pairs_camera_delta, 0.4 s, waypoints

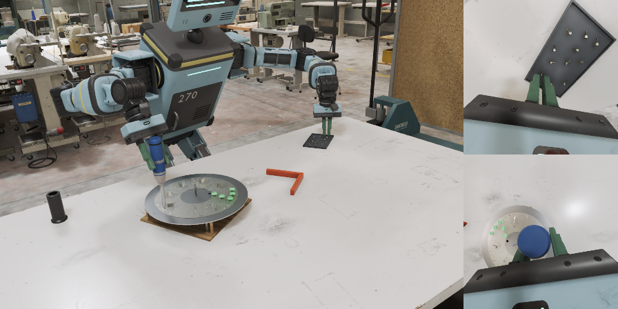R -196 22 1104, 39 92 -1, -74 30 -60, 34. L 401 -94 1743, 7 92 39, -99 2 12, 7. Base. Camera 645, -6 -92 -39

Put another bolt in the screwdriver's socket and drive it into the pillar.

R: position x=+0 y=+1 z=+0 rotation rx=+0.0 ry=-0.5 rz=-0.3 grip=-34 | L: position x=-1 y=+2 z=+2 rotation rx=-0.1 ry=-1.4 rz=-0.6 grip=+1 | base forward=+1 left=+0 turn_left=+0.0
